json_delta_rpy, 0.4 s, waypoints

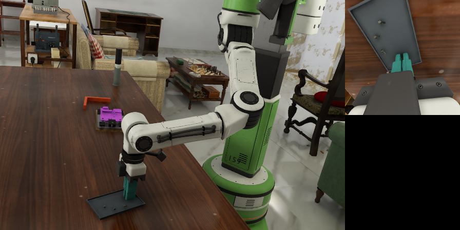R 843 -24 15, 0 0 -100, -46 -89 0, 6. Base. Camera 1533 517 629, -79 -49 -36, -56 81 13

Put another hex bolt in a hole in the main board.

{"arm": {"position": {"x": 0.3, "y": 0.1, "z": 5.7}, "rotation": {"roll": 0.1, "pitch": 0.0, "yaw": -2.5}, "grip": 0.00}, "base": {"forward": 0.2, "left": 0.5, "turn_left": 0.0}}
